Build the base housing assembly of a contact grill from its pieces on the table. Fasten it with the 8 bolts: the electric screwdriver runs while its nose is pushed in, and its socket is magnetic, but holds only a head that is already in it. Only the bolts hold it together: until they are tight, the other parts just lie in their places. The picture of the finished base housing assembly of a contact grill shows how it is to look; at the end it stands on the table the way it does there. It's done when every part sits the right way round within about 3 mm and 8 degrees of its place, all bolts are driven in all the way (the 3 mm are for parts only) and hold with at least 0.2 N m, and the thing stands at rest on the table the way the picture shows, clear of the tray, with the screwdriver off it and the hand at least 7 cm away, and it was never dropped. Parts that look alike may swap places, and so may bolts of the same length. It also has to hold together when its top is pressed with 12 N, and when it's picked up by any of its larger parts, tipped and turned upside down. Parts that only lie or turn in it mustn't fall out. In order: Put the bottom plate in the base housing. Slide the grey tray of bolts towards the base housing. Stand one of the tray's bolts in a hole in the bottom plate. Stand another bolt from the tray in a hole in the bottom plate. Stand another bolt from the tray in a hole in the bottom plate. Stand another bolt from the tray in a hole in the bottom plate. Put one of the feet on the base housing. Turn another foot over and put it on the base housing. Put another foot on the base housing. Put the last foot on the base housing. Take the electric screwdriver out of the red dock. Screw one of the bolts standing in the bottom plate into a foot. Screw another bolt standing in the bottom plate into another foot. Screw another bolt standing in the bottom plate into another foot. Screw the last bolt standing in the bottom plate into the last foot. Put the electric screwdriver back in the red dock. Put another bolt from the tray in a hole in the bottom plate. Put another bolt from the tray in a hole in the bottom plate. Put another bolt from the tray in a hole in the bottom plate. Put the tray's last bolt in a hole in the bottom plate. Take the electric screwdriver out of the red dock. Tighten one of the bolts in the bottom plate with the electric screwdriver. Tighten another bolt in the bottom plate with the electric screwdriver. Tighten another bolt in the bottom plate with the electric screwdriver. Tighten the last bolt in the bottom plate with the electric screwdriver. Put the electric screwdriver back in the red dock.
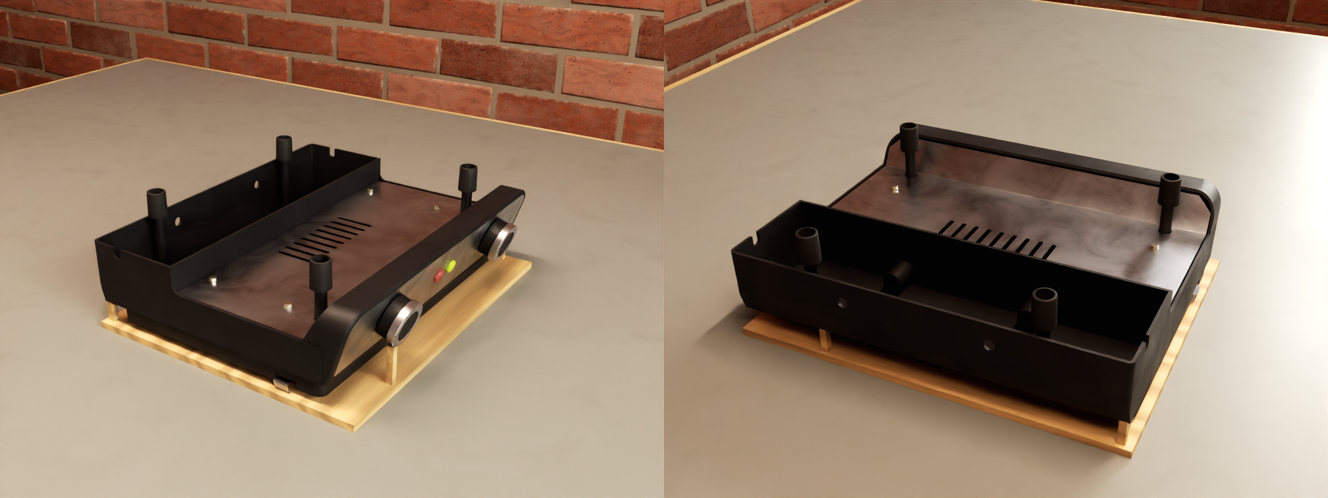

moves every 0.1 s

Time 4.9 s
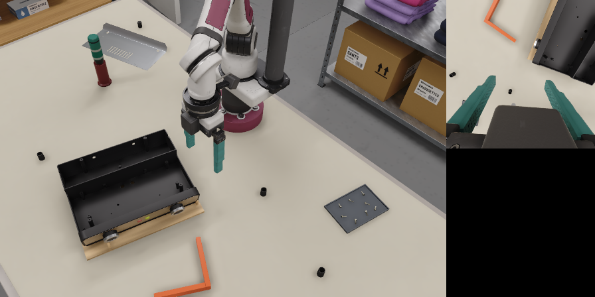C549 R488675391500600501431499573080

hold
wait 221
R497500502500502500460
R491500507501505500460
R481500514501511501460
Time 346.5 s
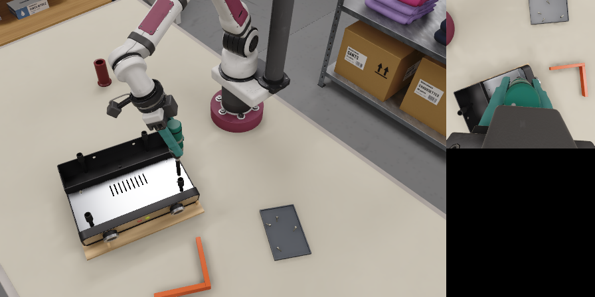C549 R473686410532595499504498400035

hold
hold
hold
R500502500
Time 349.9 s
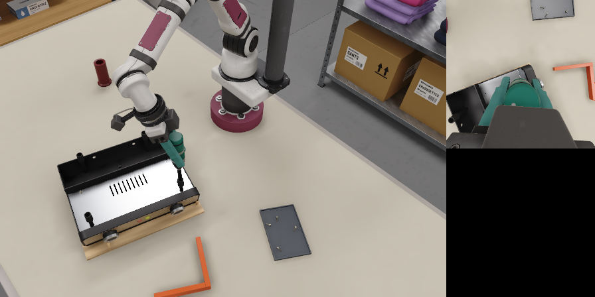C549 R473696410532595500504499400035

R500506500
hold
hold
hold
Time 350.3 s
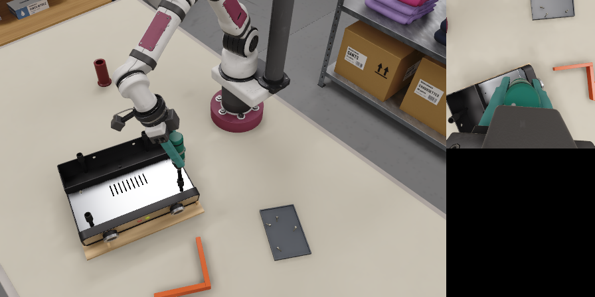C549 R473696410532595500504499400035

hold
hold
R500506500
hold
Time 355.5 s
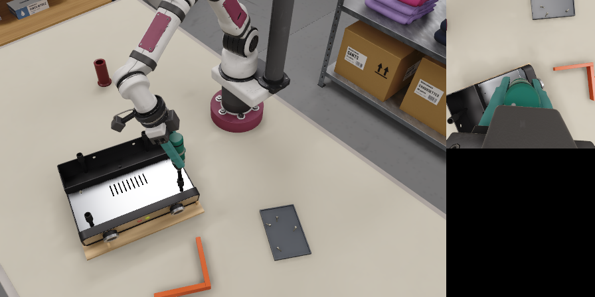C549 R473697410532595500504498400035

hold
hold
hold
hold
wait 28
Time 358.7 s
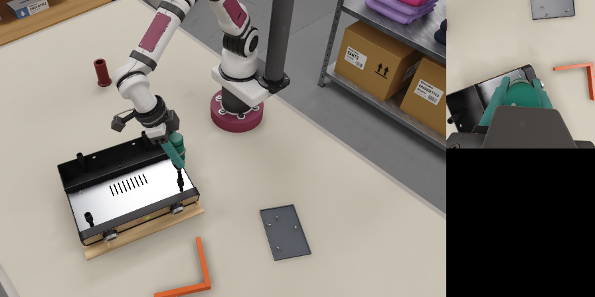C549 R473697410532595500503498400035

hold
hold
hold
hold
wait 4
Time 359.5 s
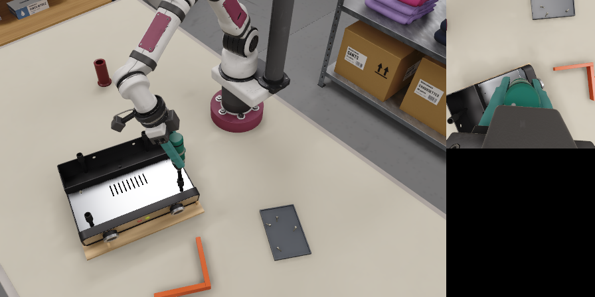C549 R473697410532595500503498400035

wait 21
R500503500
R500494500
R499482499
R499472499
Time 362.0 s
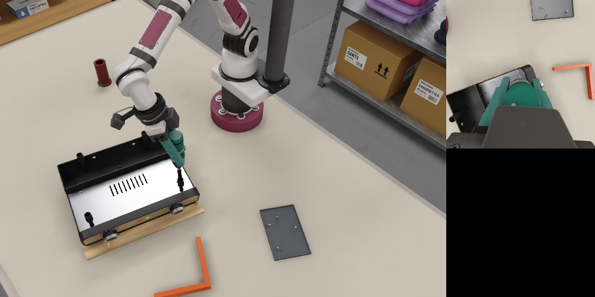C549 R473694410532595500504498400035

R496468497499503501500
R489475493498509501500
R482485489498517501500
R477496486497524502500
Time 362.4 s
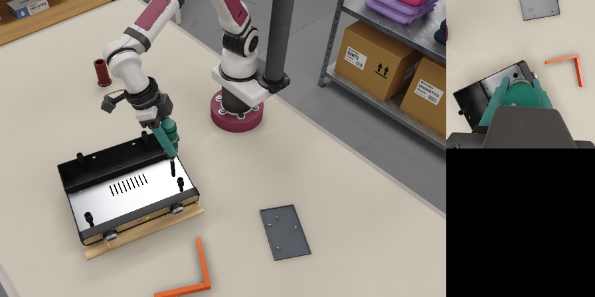C549 R469684407531595494491496400035

R473502484497527504500
R470504483497529504500
R467505482497529505500
R467506482497529505500
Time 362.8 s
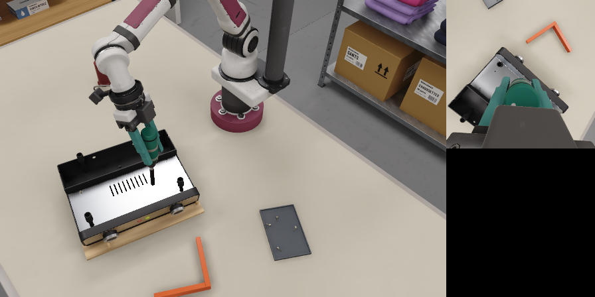C549 R458685400520596480454491412035

R468506482497530505500
R468505483498530506500
R467506484499530506500
R467507485499530506500
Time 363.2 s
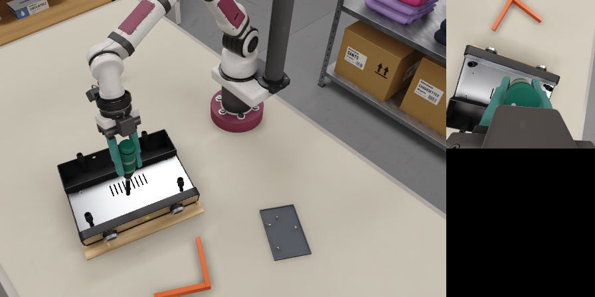C549 R445688393504596473423486438034

R468506485499530506500
R468505484500529506500
R469505484501529505500
R470505486501529505500
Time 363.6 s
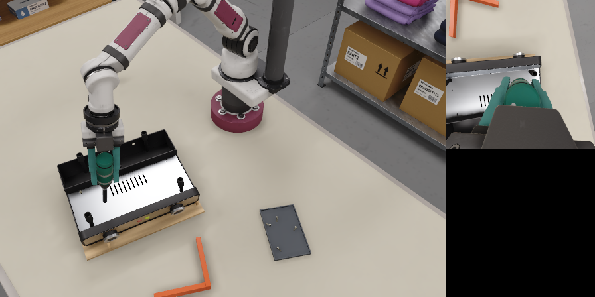C549 R433691386486596476406480474034

R473505488501527505500
R478508490501521504500
R485511492501513503500
R491514495500506502500
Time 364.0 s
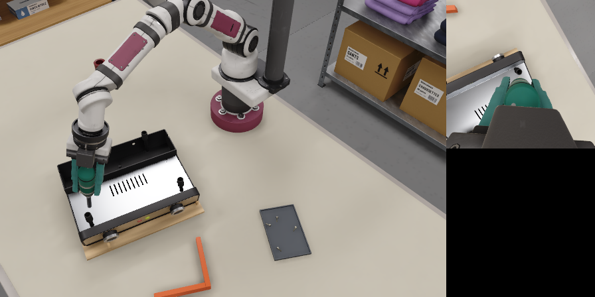C549 R424695381475596484403475503034

R495513498
R498508499
hold
hold
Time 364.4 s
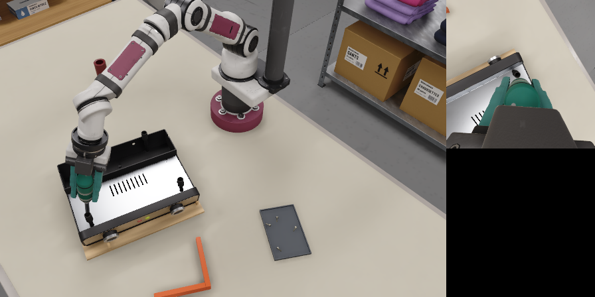C549 R422698381474595484403475505034

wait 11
R500499501
R498500503499500497500
R495501505496500494500
R492502506494500492500
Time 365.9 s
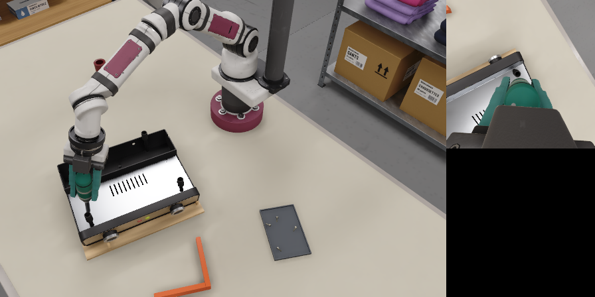C549 R421699382478596482402479505034

R489503507493500491500
R489503508493500490500
R489503508492500490500
R491502506494501493500
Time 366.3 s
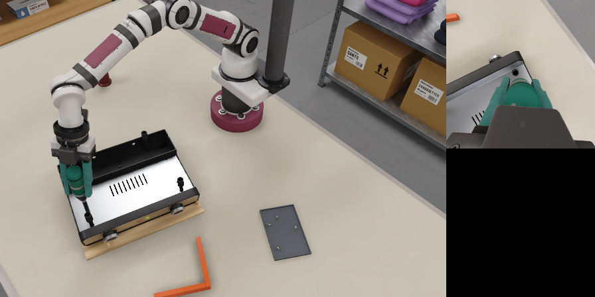C549 R417700385492595472400493506034

R494502504496501495500
R498502502
R499503501
hold
